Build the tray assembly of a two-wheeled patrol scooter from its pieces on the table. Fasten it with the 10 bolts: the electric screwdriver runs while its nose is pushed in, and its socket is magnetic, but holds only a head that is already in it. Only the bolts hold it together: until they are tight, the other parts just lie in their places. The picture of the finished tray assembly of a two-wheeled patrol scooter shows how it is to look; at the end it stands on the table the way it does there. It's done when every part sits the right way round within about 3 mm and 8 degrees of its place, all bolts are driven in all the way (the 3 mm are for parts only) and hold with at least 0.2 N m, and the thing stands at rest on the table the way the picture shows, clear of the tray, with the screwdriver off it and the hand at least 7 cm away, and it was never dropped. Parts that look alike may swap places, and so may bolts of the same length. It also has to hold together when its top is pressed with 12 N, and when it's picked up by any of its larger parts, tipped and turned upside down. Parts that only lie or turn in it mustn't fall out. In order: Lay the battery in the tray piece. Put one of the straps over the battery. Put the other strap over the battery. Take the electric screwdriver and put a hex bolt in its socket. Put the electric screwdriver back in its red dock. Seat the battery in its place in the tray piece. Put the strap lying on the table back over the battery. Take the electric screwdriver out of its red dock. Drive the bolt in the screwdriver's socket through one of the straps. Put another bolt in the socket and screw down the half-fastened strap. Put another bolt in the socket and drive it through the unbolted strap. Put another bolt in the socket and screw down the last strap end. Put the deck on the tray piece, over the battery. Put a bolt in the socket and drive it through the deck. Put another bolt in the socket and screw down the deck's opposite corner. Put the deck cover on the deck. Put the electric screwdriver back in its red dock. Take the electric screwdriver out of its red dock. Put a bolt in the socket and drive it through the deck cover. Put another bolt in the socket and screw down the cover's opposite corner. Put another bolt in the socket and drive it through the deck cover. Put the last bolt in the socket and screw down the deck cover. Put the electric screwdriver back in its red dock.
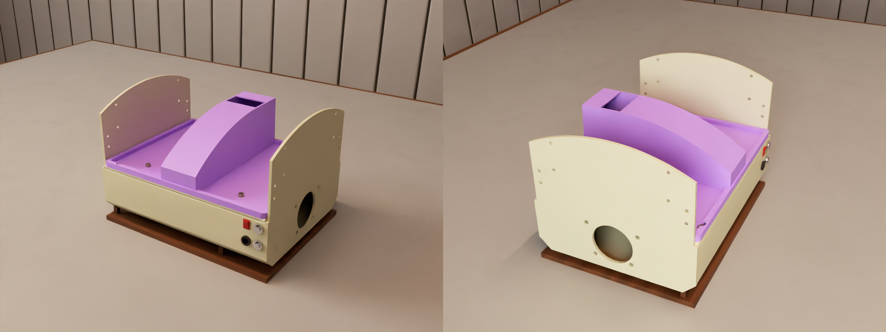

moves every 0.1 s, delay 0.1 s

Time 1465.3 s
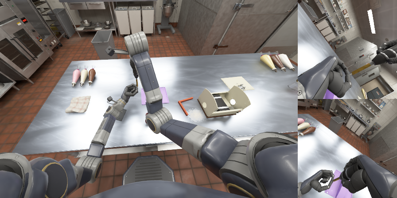C554 R481594364495600502491498600027t515528623i524569625m506571624r490543556l479542551e512602293 L483630366594478527528501404000t518460606i520450607m507456566r490458559l479460553e436634250

hold
Lm500500501l500500501
hold
Lr500500501
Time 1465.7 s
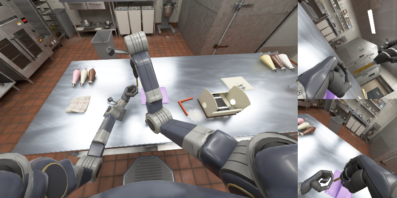C554 R481594364495600502491498600027t515528623i524569625m506571625r490543556l479542551e512602293 L483630366594478527527501404000t518460606i520450607m507456567r490458560l479460554e436634250

hold
hold
hold
Lm500500501
hold
Rm499483494
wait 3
